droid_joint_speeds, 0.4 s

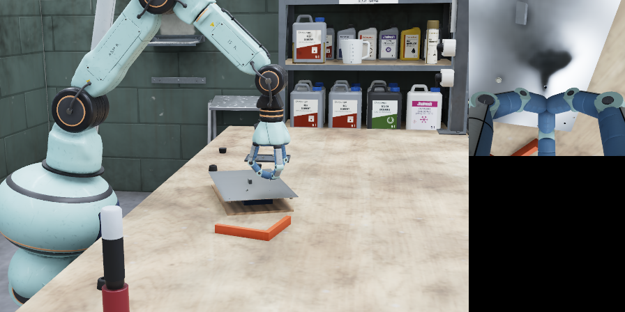R joints 2 22 100 1 47 -3, 474 -21 832, 0 -1 -100, 100 1 0, 0, tips 0 -8 133, 7 4 132, -7 4 132. Torso joints 155. Base. Camera 687 -1643 1244, -18 96 -21, 98 18 -1

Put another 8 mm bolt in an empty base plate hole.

[0.00, 0.08, 0.03, 0.01, -0.12, -0.01, 1.00, 0.000, 0.000, 0.000, 0.000, 0.000, 0.000, 0.000, 0.000, 0.000, 0.000, 0.000, 0.000, 0.000]
